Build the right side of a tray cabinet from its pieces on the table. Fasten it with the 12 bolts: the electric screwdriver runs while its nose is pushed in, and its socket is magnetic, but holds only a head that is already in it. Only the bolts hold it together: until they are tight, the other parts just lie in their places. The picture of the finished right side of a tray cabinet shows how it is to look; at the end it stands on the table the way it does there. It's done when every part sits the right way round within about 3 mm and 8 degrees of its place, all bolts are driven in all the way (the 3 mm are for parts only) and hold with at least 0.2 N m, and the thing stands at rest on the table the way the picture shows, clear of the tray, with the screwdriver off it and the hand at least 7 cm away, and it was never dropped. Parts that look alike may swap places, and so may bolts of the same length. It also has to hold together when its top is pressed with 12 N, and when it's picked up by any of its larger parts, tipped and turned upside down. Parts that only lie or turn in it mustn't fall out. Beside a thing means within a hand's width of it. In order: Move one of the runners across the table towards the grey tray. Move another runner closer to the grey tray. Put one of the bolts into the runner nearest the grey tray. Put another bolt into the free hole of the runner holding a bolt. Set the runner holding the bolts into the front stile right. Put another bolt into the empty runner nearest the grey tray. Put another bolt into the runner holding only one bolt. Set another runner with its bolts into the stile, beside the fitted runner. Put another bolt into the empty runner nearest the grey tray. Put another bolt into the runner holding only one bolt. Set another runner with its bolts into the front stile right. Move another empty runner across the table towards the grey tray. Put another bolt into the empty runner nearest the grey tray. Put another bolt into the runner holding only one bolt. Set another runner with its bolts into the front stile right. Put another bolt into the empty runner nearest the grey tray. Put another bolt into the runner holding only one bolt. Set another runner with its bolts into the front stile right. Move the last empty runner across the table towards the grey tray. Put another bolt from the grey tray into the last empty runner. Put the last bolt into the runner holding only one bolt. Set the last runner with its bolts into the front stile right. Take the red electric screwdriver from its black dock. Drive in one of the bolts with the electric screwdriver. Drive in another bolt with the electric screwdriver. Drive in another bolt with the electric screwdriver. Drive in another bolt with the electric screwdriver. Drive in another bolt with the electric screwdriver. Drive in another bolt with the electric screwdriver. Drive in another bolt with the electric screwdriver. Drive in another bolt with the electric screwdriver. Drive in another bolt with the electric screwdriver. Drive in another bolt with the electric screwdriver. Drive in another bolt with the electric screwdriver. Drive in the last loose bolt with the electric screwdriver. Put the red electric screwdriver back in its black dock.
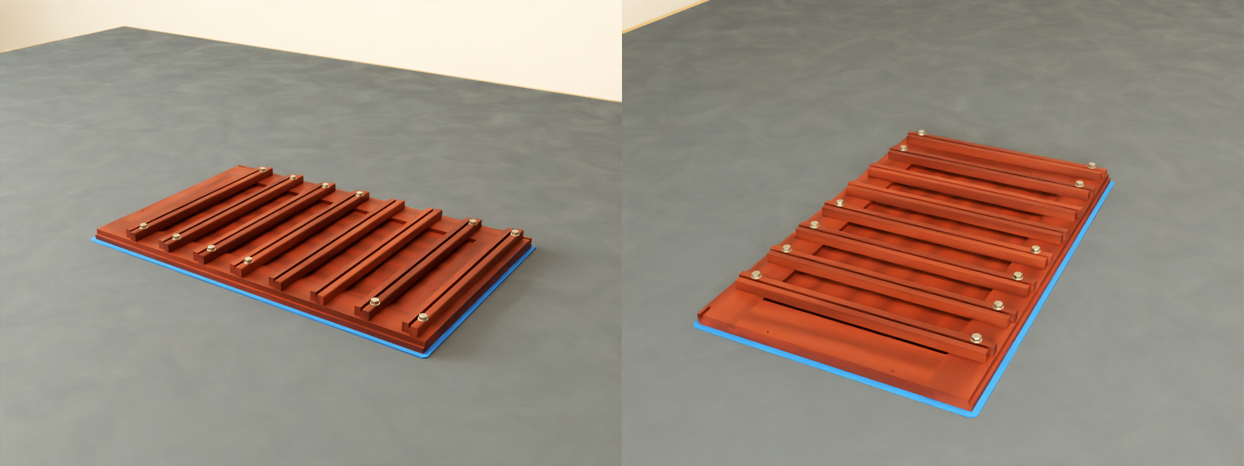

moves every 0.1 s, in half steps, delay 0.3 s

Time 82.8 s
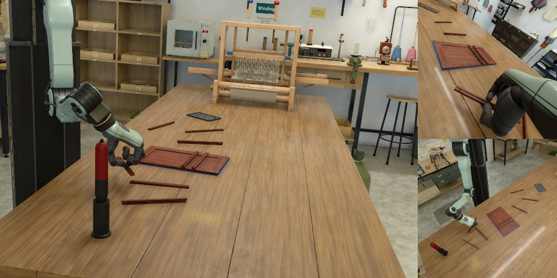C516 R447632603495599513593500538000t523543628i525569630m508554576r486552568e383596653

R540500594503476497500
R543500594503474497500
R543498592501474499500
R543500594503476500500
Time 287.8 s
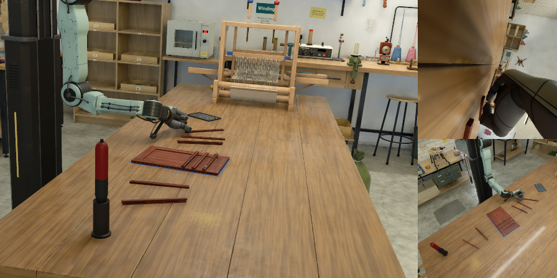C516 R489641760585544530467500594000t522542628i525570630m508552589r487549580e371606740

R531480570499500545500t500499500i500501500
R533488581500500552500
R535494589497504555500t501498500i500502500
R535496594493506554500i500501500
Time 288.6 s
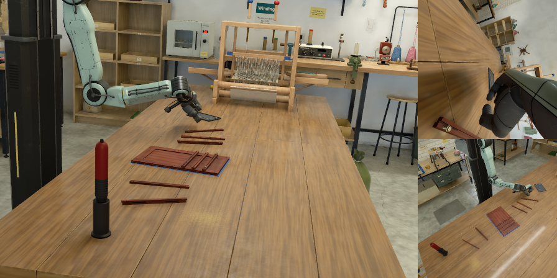C516 R497636784552582526473487596003t523540628i524573630m508552589r487549580e395603741

R526496605484520538500
R523496605482522534500
R520500594484522526500
R517506578487522521500
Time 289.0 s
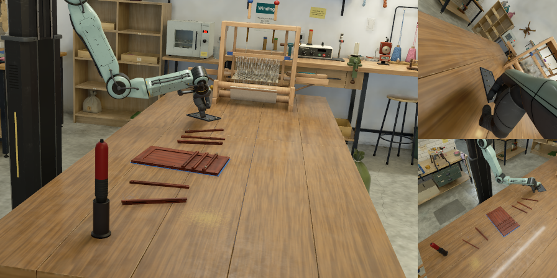C516 R503637806522597511490491599005t522539628i524574630m508552589r487549580e415596751

R509516550493514513500
R504526521498506504500
R501522501
R500510497
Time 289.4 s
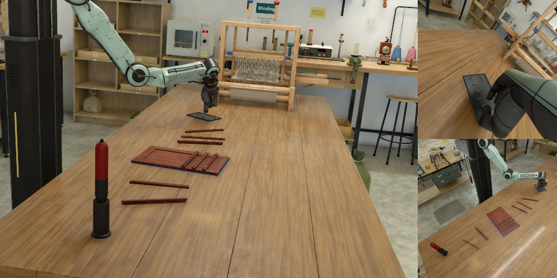C516 R506637826500600496507504600005t522538628i524574630m508552589r487549580e429584765

hold
hold
hold
hold
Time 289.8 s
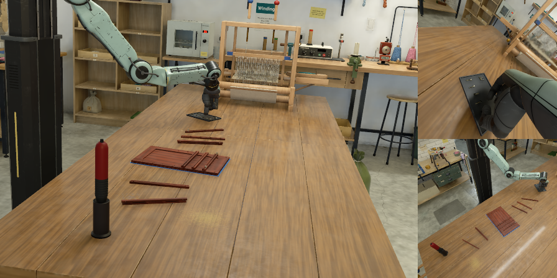C516 R507641829498600495510505599005t522538628i524574630m508552589r487549580e431583766

hold
hold
hold
hold
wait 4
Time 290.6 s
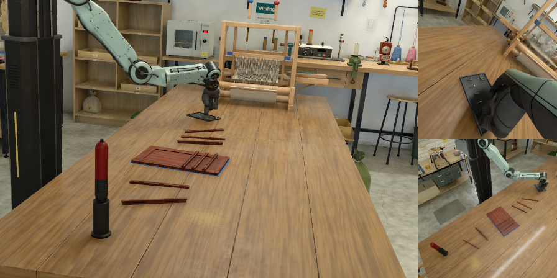C516 R507641829499600495510505599005t522538628i524574630m508552589r487549580e431583766

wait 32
R497500500500494500500
R490504501501482499500
R484506501503474500500t500501500i500499500
R482506501503470500500
R487508501503474500500
R490510501503482500500
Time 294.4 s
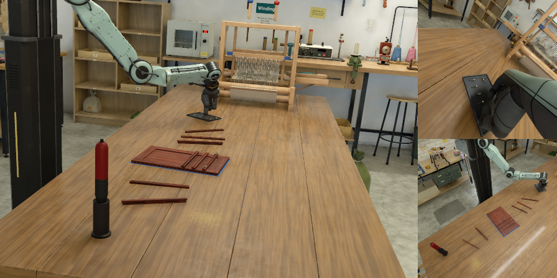C516 R505642829499600496501504600005t522538628i524574630m508552589r487549580e431582766

R494512500501490501500
R497514500
R497510500
hold
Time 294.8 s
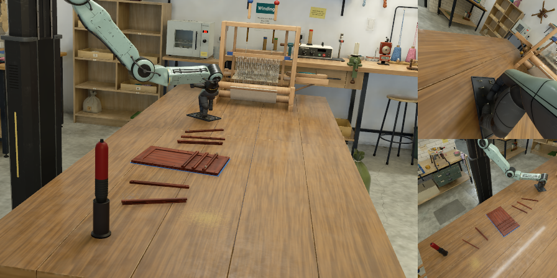C516 R502644829500600498484502599004t522539628i524573630m508552589r487549580e433581767

Ri500501501
R500502500
hold
hold
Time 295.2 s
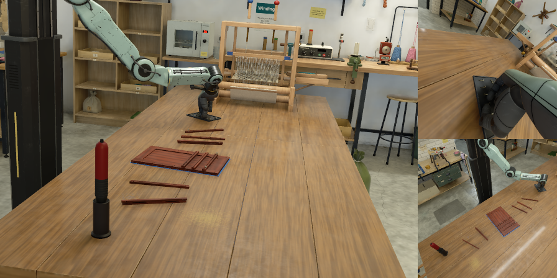C516 R502645829500600498483502599004t522540628i524573630m508552589r487549580e434580767

Rt500501500i500499501
Rt500501500i500500501
Rt500503499i500498499m500500499r500500498
Rt500505498i500496498m500500496r500500496
Rt500505498i500495498
Rm500500496r500500496
Rt500501500i500499500m500500496r500500497
R500500500t500502500i500498500m500500496r500500497
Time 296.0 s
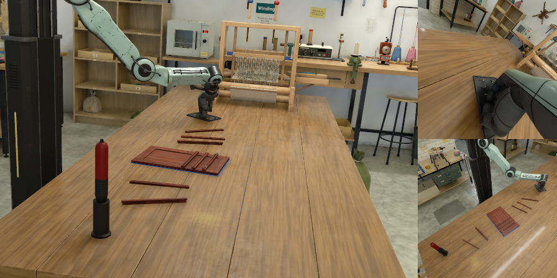C516 R502645829499600498483502599000t523543627i524570629m508552587r487549577e434580767

Rt500503500i500497500m500500496r500500497
Rm500500496r500501497
Rt500503500i500497500m500500496r500501497
Rt500503500i500497500m500500497r500501497
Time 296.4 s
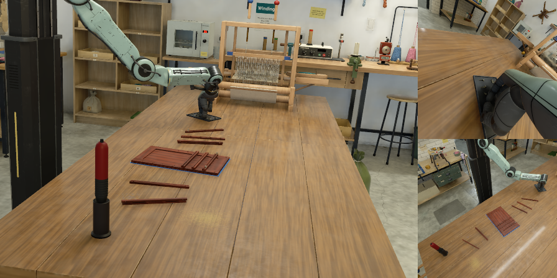C516 R502645829500600498483502599000t523546627i525567628m508552582r487549573e434580767

Rt500503499m500501497r500501497
Rt500503499i500497499
Rt501504499i501496499m500501499r500501498
Rr500501499
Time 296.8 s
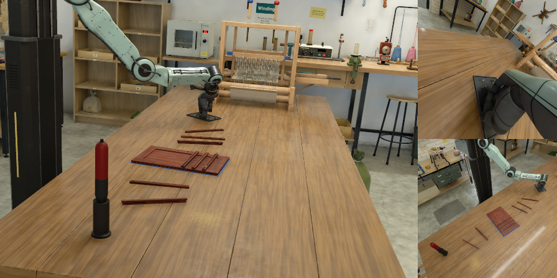C516 R502645829500600498483502599000t522549627i525565629m508553577r487550569e434580767

hold
hold
R500500500t500505498i500496498
R499498499
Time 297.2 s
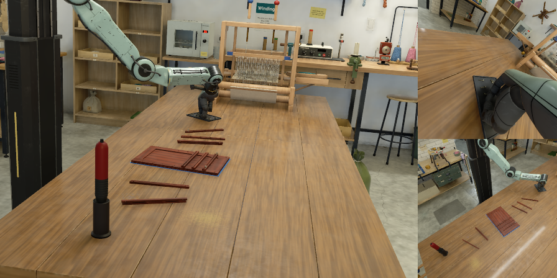C516 R502645829500600498483502599000t523549628i525564630m508554576r487551567e434580767

R500496500
R500494500
R500492500i501495497
hold
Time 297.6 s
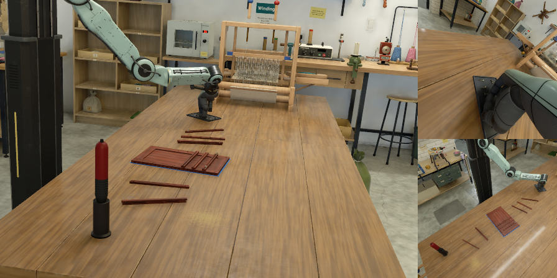C516 R502645829500600498483502599000t522549628i525564630m508554576r487551567e434580767

hold
hold
hold
hold
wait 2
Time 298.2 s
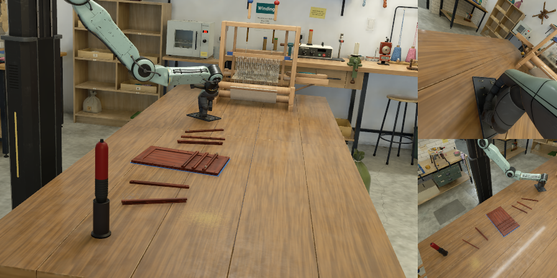C516 R502644829500600498483502599000t522549628i525564630m508554576r487551567e433580767

R500498500
R500488494
R503478483
R508474456500500506500
R510474430497502511500
R515480411495502513500
R514488401497502514500t501504498
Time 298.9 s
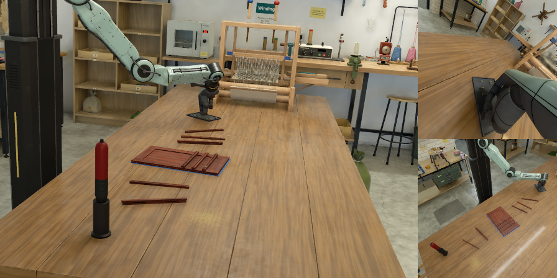C516 R503640825498600498483502599000t522549628i525564630m508554576r487551567e434581765

R512502400497502514500
R511514401497502514500
R509524411498502516500
R509530425500500511500
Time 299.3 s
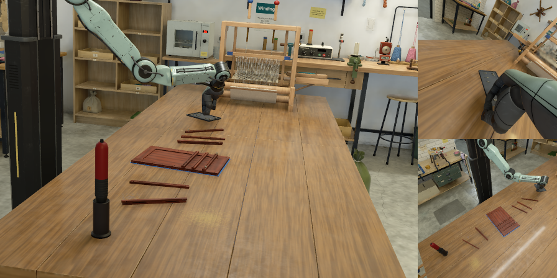C516 R505637807490599496484502599000t522549628i525564630m508554576r487551567e437580759

R504532452498500507500
R502526479t501503498i501496498
R500516494t500501499i500499499
Rt500499500i500501500
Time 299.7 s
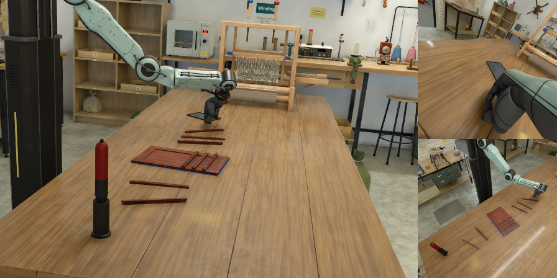C516 R507643789481598496485501599000t522549628i525564630m508554576r487551567e442577751

hold
Rt500499500i500501500
Rt500497500i500503500m500499503r500499502
Rt500495500i499505500m500499506r500498506
